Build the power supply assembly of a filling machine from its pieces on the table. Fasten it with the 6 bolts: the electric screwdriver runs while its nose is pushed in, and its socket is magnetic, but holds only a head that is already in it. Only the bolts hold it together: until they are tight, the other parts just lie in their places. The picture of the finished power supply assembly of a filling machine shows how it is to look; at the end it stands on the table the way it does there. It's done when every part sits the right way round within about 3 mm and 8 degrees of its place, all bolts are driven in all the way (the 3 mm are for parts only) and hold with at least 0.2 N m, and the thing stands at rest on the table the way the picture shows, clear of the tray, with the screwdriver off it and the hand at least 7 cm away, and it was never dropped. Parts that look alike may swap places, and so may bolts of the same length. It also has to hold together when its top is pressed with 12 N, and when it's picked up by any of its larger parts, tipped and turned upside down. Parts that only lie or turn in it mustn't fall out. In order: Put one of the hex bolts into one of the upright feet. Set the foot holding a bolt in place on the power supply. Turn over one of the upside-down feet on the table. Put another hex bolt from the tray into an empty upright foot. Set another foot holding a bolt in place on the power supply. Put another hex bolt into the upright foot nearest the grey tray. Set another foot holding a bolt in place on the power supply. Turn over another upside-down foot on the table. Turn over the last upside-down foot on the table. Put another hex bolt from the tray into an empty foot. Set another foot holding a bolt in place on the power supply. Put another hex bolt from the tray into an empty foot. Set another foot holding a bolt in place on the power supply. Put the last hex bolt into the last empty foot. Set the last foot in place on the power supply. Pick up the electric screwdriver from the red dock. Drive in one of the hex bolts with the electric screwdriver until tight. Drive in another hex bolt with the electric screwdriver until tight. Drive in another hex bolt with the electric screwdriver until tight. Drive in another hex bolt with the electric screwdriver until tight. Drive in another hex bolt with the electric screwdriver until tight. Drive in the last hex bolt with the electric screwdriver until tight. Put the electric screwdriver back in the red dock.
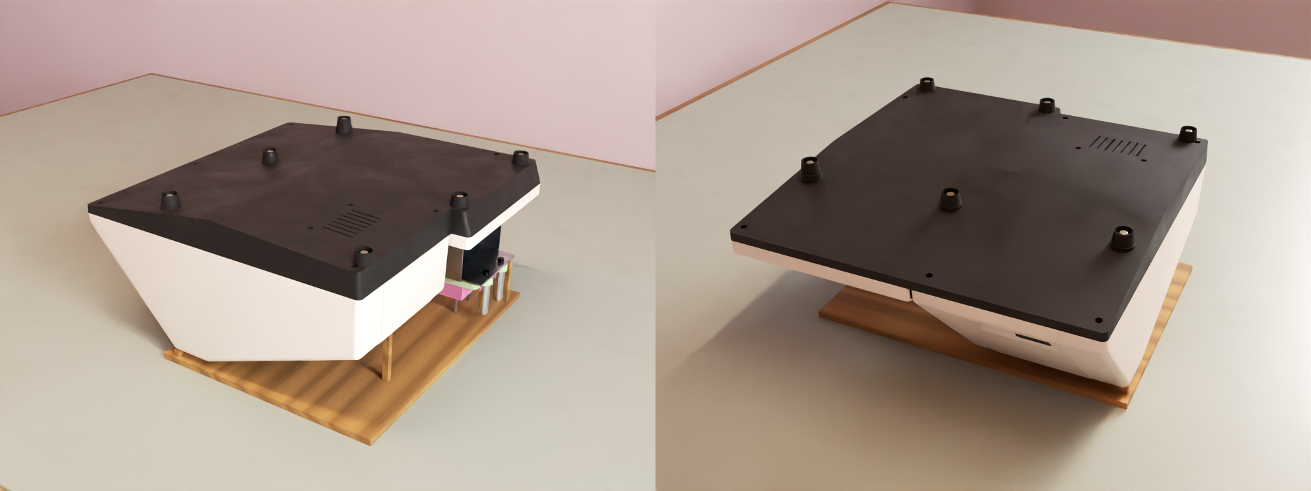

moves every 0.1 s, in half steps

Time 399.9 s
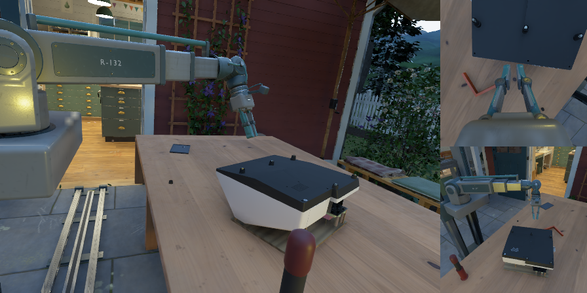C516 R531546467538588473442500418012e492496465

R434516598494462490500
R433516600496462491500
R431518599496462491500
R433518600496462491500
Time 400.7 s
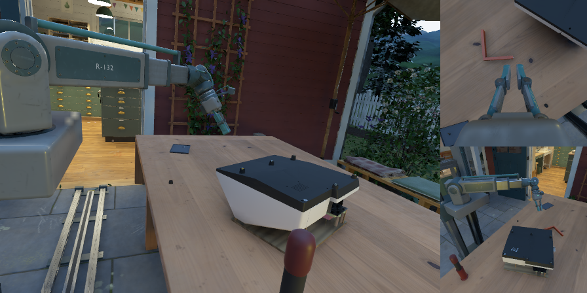C516 R510552499556582488480500402012e466504484

R429528598500460488500
R432530597500462488500
R434530593500462488500
R434530593502462489500
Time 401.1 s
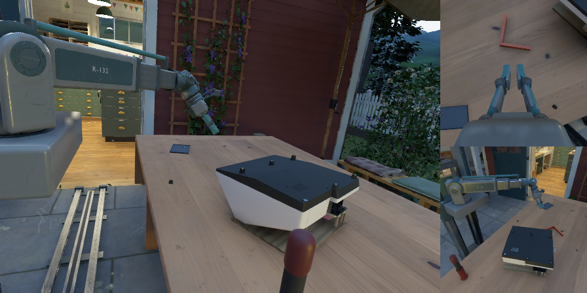C516 R499556514563578501501500400012e454510491

R432532592502462489500
R433532595503462490500
R435532596503462490500
R435532596503462490500
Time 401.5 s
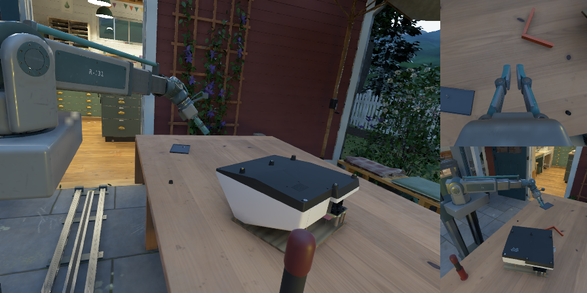C516 R490560527565574513519500402012e444516497

R434532598503460490500
R432534597504460489500
R432536597506462490500
R430536596506462490500
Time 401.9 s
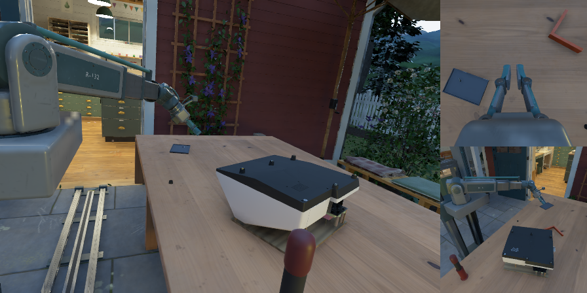C516 R479566544565570530542500409012e436523504

R432536597505462491500
R432538592505460491500
R436542590507462492500
R434544589508462491500
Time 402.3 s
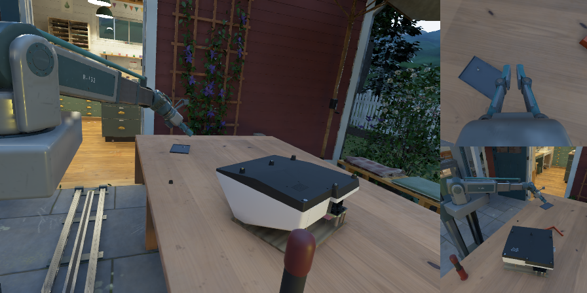C516 R468572559561565545560500420012e429530510

R438548587508462493500
R444550581508464493500
R450552570507468495500
R460548557507472495500
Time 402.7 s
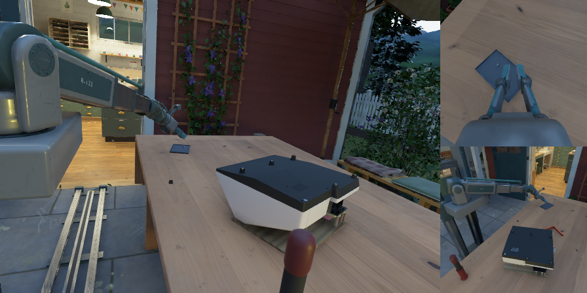C516 R459580572553561559574500433012e425539515

R468546546505476496500
R476542533504480498500
R482534522504484498500
R488526512
